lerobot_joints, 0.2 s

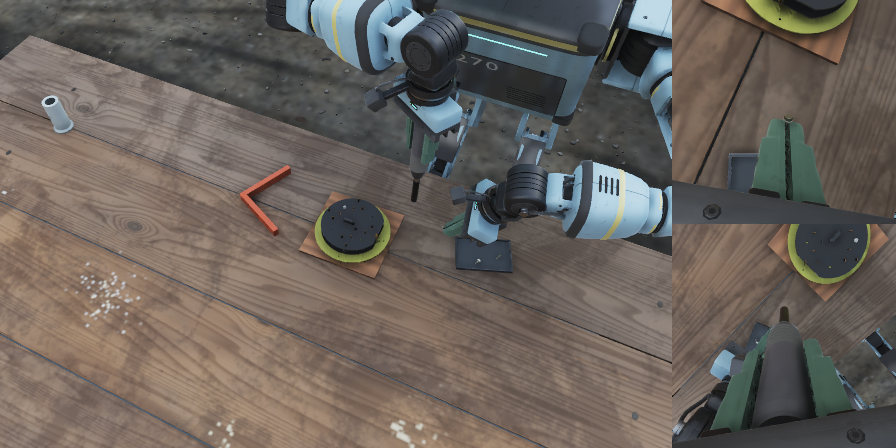R joints 141 17 -84 89 -70 102 107, 481 -43 326, 0 0 -100, -54 -84 0, 31. L joints 106 37 -87 115 85 -60 -3, 440 30 86, -1 -52 -86, -98 -18 11, 2. Torso joints 368. Base. Camera 1141 148 1068, -51 -27 -82, -44 90 -3
{"right_j1.pos": 141.3, "right_j2.pos": 17.3, "right_j3.pos": -84.5, "right_j4.pos": 88.8, "right_j5.pos": -69.6, "right_j6.pos": 101.8, "right_j7.pos": 107.0, "right_grip.pos": 28, "left_j1.pos": 105.7, "left_j2.pos": 37.4, "left_j3.pos": -86.8, "left_j4.pos": 115.0, "left_j5.pos": 85.4, "left_j6.pos": -59.7, "left_j7.pos": -2.6, "left_grip.pos": 1, "t1.pos": 368.3, "forward.pos": 0.0, "left.pos": 0.0, "turn_left.pos": 0.0}

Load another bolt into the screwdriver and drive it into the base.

{"right_j1.pos": 141.3, "right_j2.pos": 17.3, "right_j3.pos": -84.4, "right_j4.pos": 88.7, "right_j5.pos": -69.5, "right_j6.pos": 101.9, "right_j7.pos": 107.0, "right_grip.pos": 0, "left_j1.pos": 102.1, "left_j2.pos": 38.6, "left_j3.pos": -83.2, "left_j4.pos": 113.5, "left_j5.pos": 88.7, "left_j6.pos": -53.1, "left_j7.pos": -11.0, "left_grip.pos": 0, "t1.pos": 368.3, "forward.pos": 0.0, "left.pos": 0.0, "turn_left.pos": 0.0}
